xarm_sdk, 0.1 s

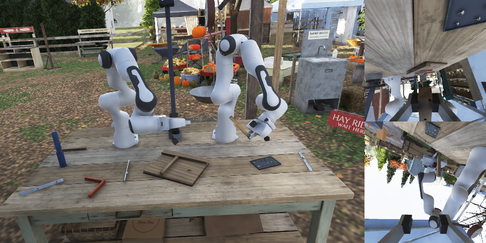R 483 81 315, -28 95 -11, -87 -30 -39, 40. L 320 460 138, 22 -75 -62, 97 16 15, 18. Camera 1645 69 798, -93 -1 -38, 1 100 -5
right.set_servo_cartesian([482.5, 80.8, 315.0, -105.4, 66.5, 2.3])
right.set_gripper_position(423)
left.set_servo_cartesian([320.4, 460.3, 138.2, 166.1, 50.1, 88.6])
left.set_gripper_position(192)

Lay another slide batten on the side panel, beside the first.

right.set_servo_cartesian([482.6, 80.7, 315.1, -105.3, 66.5, 2.3])
left.set_servo_cartesian([347.6, 416.8, 148.7, 157.7, 57.3, 80.8])
left.set_gripper_position(0)
